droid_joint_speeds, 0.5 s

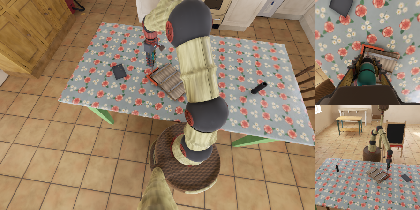R joints 0 20 26 80 1 55 -39, 657 7 935, 0 1 -100, 63 -78 -1, 34. Torso joints 155. Base. Camera 36 173 1622, 38 -13 -92, -31 -95 0

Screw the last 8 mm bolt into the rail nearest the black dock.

[0.01, -0.02, 0.01, 0.02, 0.00, -0.01, -0.01, 0.99, 0.000, 0.000, 0.000, 0.000]
